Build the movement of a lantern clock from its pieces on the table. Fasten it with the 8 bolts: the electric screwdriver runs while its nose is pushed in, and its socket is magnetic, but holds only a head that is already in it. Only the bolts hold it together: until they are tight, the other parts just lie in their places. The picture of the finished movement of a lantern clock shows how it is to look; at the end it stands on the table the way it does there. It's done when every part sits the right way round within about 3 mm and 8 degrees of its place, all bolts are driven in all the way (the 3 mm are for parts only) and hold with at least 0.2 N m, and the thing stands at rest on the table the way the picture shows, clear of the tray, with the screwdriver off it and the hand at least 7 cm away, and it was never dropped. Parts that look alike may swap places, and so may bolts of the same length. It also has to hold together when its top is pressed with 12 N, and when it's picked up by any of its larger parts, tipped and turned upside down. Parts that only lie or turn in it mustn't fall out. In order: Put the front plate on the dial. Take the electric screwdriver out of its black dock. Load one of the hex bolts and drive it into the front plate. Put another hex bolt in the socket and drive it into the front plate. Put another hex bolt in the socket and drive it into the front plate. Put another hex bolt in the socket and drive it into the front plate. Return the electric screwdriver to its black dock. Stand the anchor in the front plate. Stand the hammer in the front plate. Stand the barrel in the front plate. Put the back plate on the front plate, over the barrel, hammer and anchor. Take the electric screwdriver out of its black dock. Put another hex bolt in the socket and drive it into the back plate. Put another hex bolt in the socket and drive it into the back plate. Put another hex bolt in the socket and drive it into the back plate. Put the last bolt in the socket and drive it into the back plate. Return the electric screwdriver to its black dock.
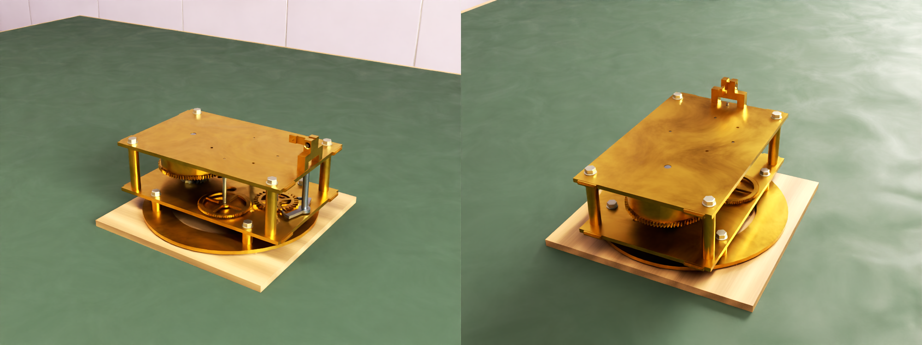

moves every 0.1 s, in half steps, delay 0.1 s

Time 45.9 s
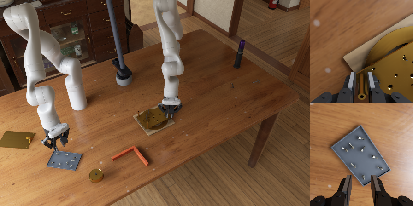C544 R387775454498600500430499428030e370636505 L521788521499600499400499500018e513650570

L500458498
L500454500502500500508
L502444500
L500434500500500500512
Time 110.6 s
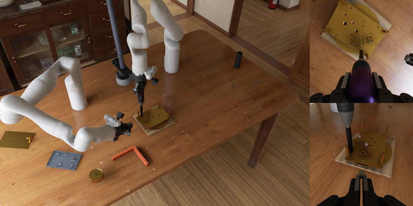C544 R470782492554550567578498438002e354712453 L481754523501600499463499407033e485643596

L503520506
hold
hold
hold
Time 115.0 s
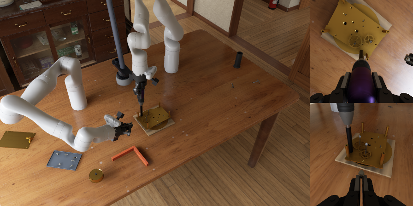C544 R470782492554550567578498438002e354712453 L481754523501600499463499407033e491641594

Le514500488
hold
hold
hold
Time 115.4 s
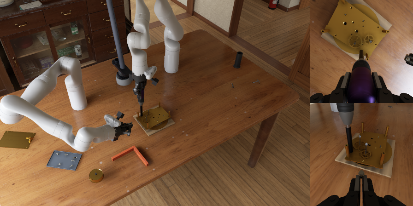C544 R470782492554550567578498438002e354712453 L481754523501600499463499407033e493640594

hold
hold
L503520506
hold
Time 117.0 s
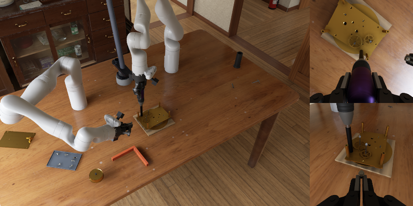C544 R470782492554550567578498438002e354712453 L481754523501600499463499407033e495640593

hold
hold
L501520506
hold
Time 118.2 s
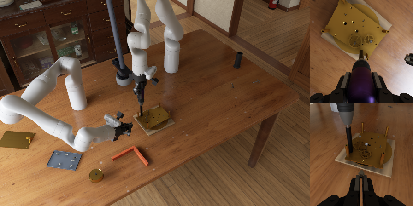C544 R470782492554550567578498438002e354712453 L481754523501600499463499407033e495640593

Le508504487
hold
hold
L503522506
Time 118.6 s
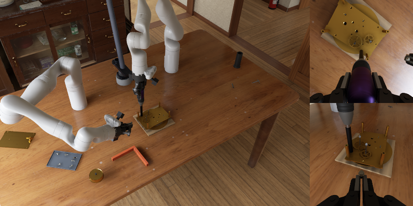C544 R470782492554550567578498438002e354712453 L481754523501600499463499407033e497639593

hold
hold
L501520506
hold
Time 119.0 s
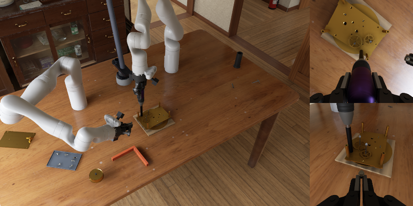C544 R470782492554550567578498438002e354712453 L481754523501600499463499407033e497639593

L503520506
hold
hold
hold
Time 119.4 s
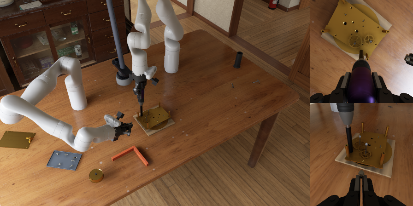C544 R470782492554550567578498438002e354712453 L481754523501600499463499407033e497639593

L503518506
hold
hold
hold
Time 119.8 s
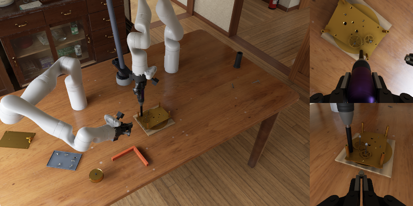C544 R470782492554550567578498438002e354712453 L481754523501600499463499407033e497639593

hold
Le506504487
hold
L503520506
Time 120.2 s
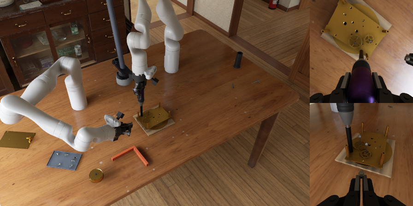C544 R470782492554550567578498438002e354712453 L481754523501600499463499407033e499639592

hold
hold
L503522506
hold
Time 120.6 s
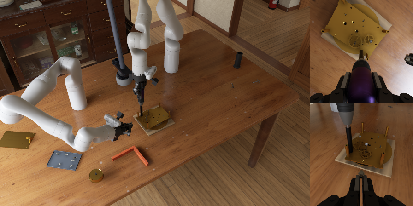C544 R470782492554550567578498438002e354712453 L481754523501600499463499407033e499639592

hold
hold
hold
hold
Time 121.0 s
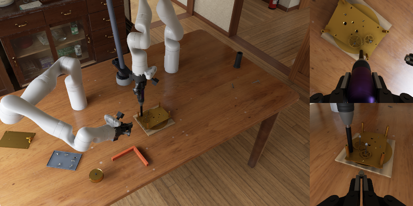C544 R470782492554550567578498438002e354712453 L481754523501600499463499407033e499639592

hold
hold
L501520506
hold
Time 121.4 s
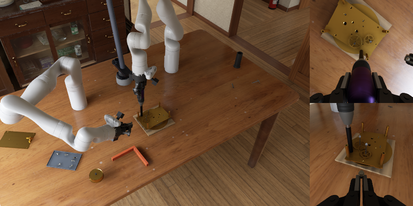C544 R470782492554550567578498438002e354712453 L481754523501600499463499407033e499639592

hold
hold
hold
hold
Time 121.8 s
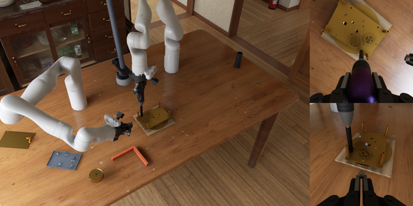C544 R470782492554550567578498438002e354712453 L481754523501600499463499407033e499639592

hold
hold
hold
L503522506
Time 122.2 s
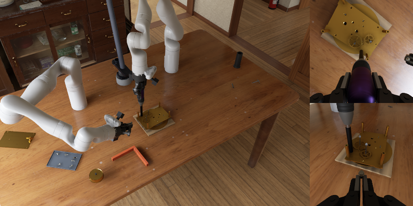C544 R470782492554550567578498438002e354712453 L481754523501600499463499407033e499639592

hold
hold
hold
hold
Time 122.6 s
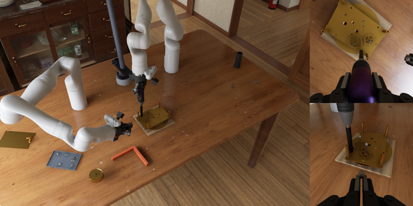C544 R470782492554550567578498438002e354712453 L481754523501600499463499407033e499639592

hold
hold
hold
hold
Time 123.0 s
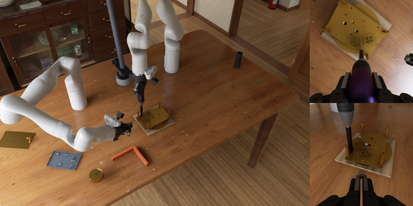C544 R470782492554550567578498438002e354712453 L481754523501600499463499407033e499639592

hold
hold
hold
hold
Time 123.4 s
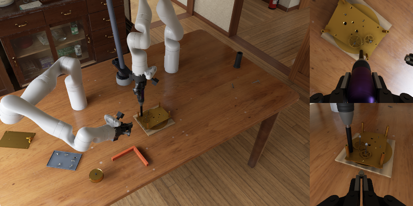C544 R470782492554550567578498438002e354712453 L481754523501600499463499407033e499639592

hold
hold
hold
L501520506
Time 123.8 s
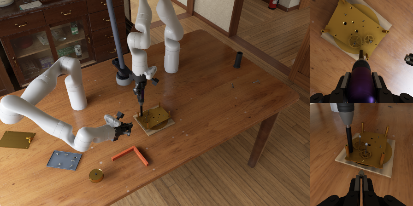C544 R470782492554550567578498438002e354712453 L481754523501600499463499407033e499639592

hold
hold
hold
hold
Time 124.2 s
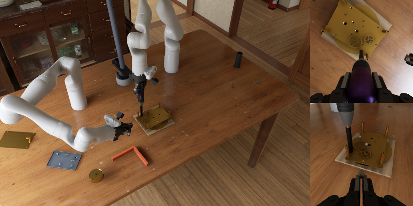C544 R470782492554550567578498438002e354712453 L481754523501600499463499407033e499639592

hold
hold
hold
hold
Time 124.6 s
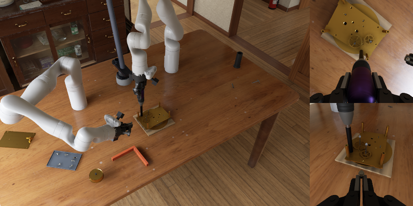C544 R470782492554550567578498438002e354712453 L481754523501600499463499407033e499639592

hold
L503522506
hold
L503520506
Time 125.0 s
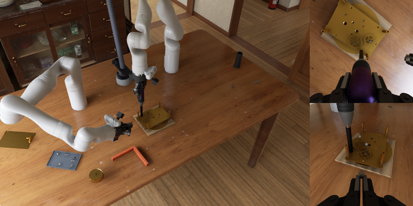C544 R470782492554550567578498438002e354712453 L481754523501600499463499407033e499639592

hold
hold
hold
hold
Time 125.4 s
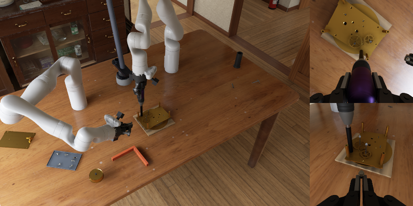C544 R470782492554550567578498438002e354712453 L481754523501600499463499407033e499639592

hold
L501522506
L501522506
hold
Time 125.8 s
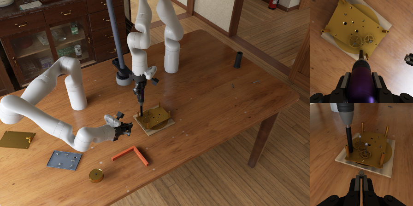C544 R470782492554550567578498438002e354712453 L481754523501600499463499407033e498639592

hold
hold
hold
hold
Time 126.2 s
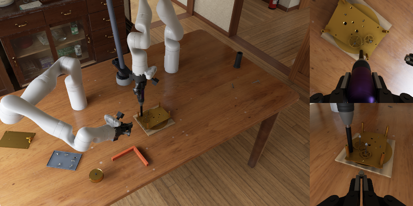C544 R470782492554550567578498438002e354712453 L481754523501600499463499407033e499639592

hold
hold
hold
hold
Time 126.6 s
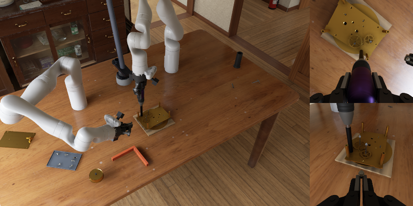C544 R470782492554550567578498438002e354712453 L481754523501600499463499407033e499639592

hold
L503520506
hold
hold
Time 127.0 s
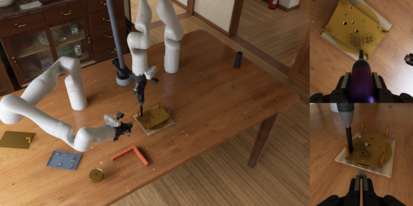C544 R470782492554550567578498438002e354712453 L481754523501600499463499407033e499639592

hold
hold
hold
hold
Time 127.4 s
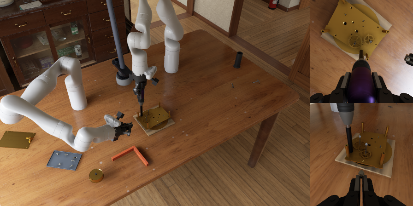C544 R470782492554550567578498438002e354712453 L481754523501600499463499407033e499639592

hold
hold
L501522506
hold
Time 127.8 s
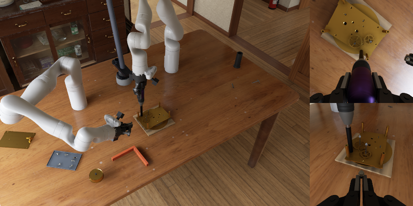C544 R470782492554550567578498438002e354712453 L481754523501600499463499407033e499639592

hold
hold
L503522506
hold
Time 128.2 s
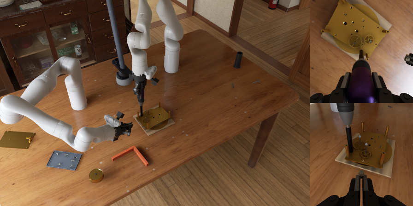C544 R470782492554550567578498438002e354712453 L481754523501600499463499407033e499639592

hold
hold
hold
L501520506
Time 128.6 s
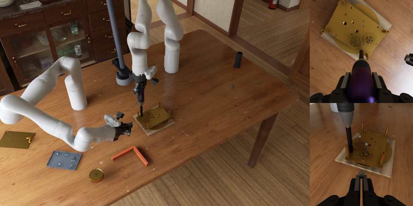C544 R470782492554550567578498438002e354712453 L481754523501600499463499407033e499639592

hold
hold
hold
hold
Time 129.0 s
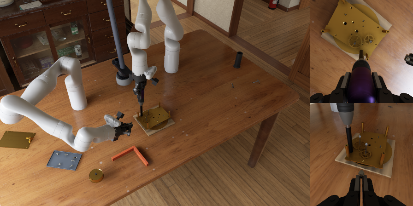C544 R470782492554550567578498438002e354712453 L481754523501600499463499407033e499639592

hold
hold
hold
hold
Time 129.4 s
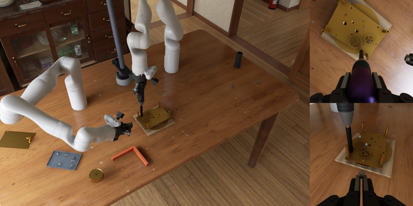C544 R470782492554550567578498438002e354712453 L481754523501600499463499407033e499639592

hold
hold
L503520506
hold
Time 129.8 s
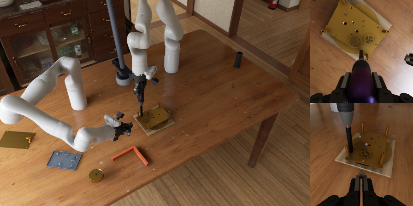C544 R470782492554550567578498438002e354712453 L481754523501600499463499407033e499639592

hold
hold
hold
hold
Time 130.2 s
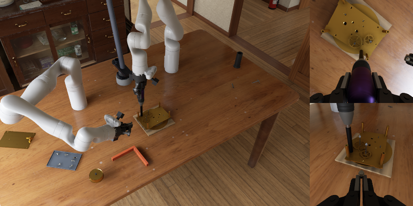C544 R470782492554550567578498438002e354712453 L481754523501600499463499407033e499639592

L501522506
hold
hold
hold
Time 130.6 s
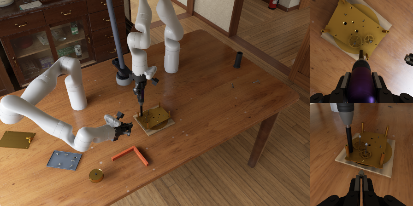C544 R470782492554550567578498438002e354712453 L481754523501600499463499407033e499639592

hold
L503522506
hold
hold
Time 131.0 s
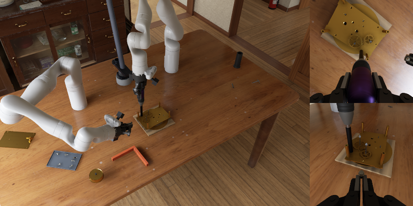C544 R470782492554550567578498438002e354712453 L481754523501600499463499407033e499639592

hold
hold
hold
hold
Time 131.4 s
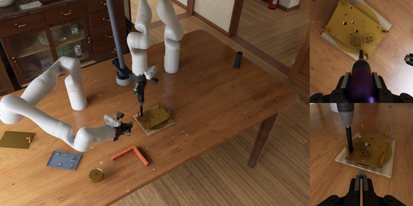C544 R470782492554550567578498438002e354712453 L481754523501600499463499407033e499639592

hold
hold
hold
L503520506
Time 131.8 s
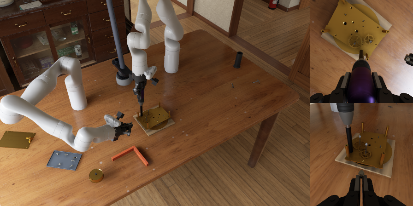C544 R470782492554550567578498438002e354712453 L481754523501600499463499407033e499639592

hold
hold
hold
hold
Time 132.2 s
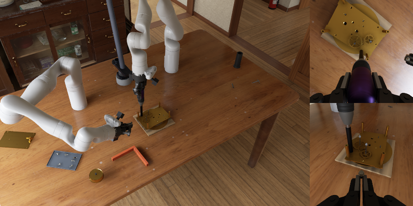C544 R470782492554550567578498438002e354712453 L481754523501600499463499407033e499639592

hold
hold
hold
L501516506
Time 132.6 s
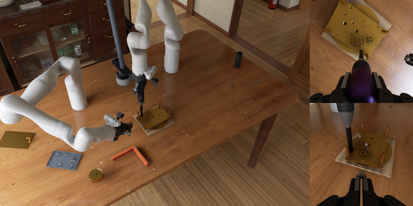C544 R470782492554550567578498438002e354712453 L481754523501600499463499407033e499639592

L501514506
L501510506
L503508506
hold
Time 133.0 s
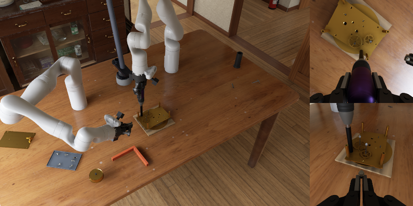C544 R470782492554550567578498438002e354712453 L481753523501600499463499407033e499639592

hold
hold
hold
hold
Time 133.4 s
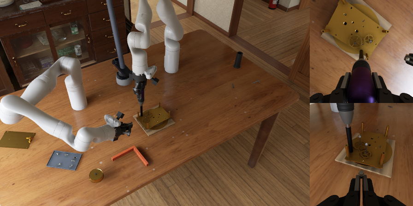C544 R470782492554550567578498438002e354712453 L481753523501600499463499407033e499639592

hold
hold
hold
hold
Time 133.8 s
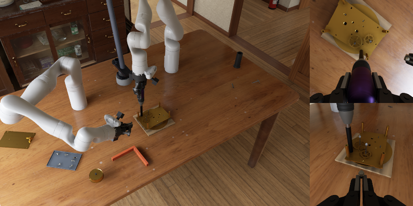C544 R470782492554550567578498438002e354712453 L481753523501600499463499407033e499639592

hold
hold
hold
hold
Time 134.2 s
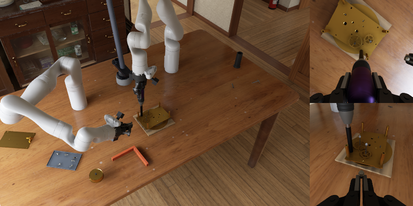C544 R470782492554550567578498438002e354712453 L481753523501600499463499407033e499639592

hold
hold
hold
hold
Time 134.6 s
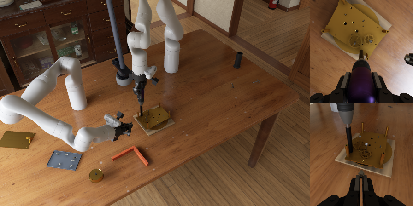C544 R470782492554550567578498438002e354712453 L481753523501600499463499407033e499639592

hold
hold
hold
hold
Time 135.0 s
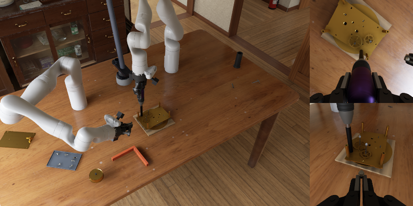C544 R470782492554550567578498438002e354712453 L481753523501600499463499407033e499639592

hold
hold
hold
hold
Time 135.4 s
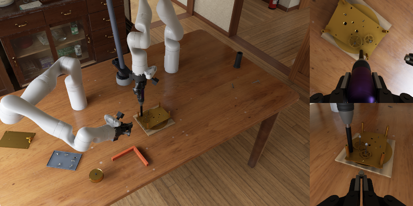C544 R470782492554550567578498438002e354712453 L481753523501600499463499407033e499639592

hold
hold
hold
hold
